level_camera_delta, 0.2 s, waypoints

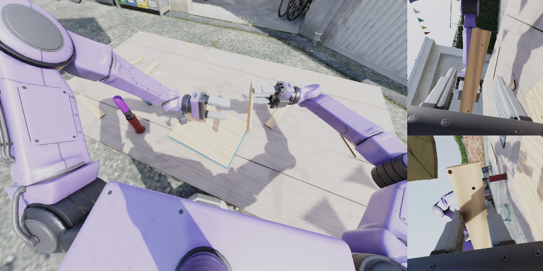R 198 376 400, -100 0 1, 0 100 0, 37. L 77 376 324, 97 -1 -22, 1 100 0, 58. Base. Camera 1325, 0 86 51, 100 0 0

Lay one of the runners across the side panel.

R500500500500500500463 L507500499 B500500500
